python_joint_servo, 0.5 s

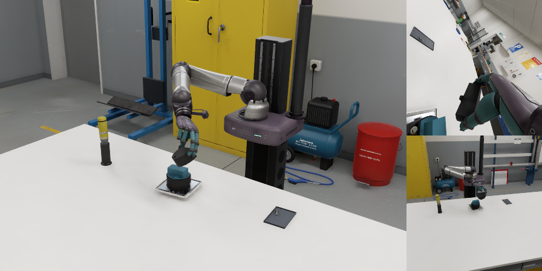R joints 77 82 92 117 -73 27 -36, 544 11 184, 50 12 -86, 39 86 34, 88, tips 15 -7 124, 24 96 126, 6 97 125, -10 43 56, -22 42 51. Torso joints 634. Base. Camera 1727 956 880, -74 -55 -38, -60 80 1
arm.servo_j([1.351, 1.430, 1.608, 2.035, -1.271, 0.474, -0.634])
arm.gripper.move(0.088)
arm.move_thumb(0.015, -0.007, 0.124)
arm.move_index(0.024, 0.096, 0.126)
arm.move_middle(0.006, 0.097, 0.125)
arm.move_ring(-0.010, 0.043, 0.056)
arm.move_little(-0.022, 0.042, 0.051)
torso.move(0.634)
base.move(0.000, 0.000, 0.000)

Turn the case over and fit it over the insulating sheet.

arm.servo_j([1.425, 1.616, 1.708, 2.020, -1.192, 0.697, -1.234])
arm.gripper.move(0.074)
arm.move_thumb(0.016, 0.008, 0.127)
arm.move_index(0.023, 0.086, 0.127)
arm.move_middle(0.006, 0.089, 0.125)
arm.move_ring(-0.010, 0.044, 0.056)
arm.move_little(-0.021, 0.041, 0.051)
torso.move(0.633)
